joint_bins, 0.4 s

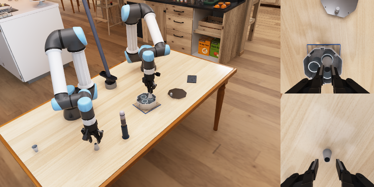R joints -32 2 132 133 90 28, 468 -518 78, 1 -1 -100, -87 -50 0, 45. L joints 32 13 109 121 90 114, 436 29 131, 0 -1 -100, 99 -14 0, 17. Camera 1403 -985 1093, -59 56 -58, 72 69 -8

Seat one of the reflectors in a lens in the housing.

128 128 128 128 128 128 133 129 131 129 131 131 129 36
